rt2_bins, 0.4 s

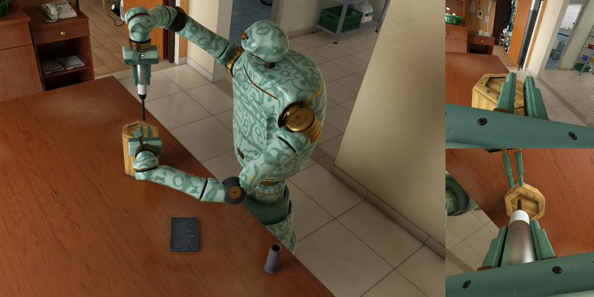R 522 -114 440, 0 0 -100, 99 -17 -1, 31. L 532 -64 269, -25 -97 -1, -97 25 1, 13. Base. Camera 835 1080 1133, -38 -69 -62, -90 42 9

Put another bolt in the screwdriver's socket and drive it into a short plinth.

0 113 130 116 128 128 128 255 122 181 103 192 161 144 233 128 128 128
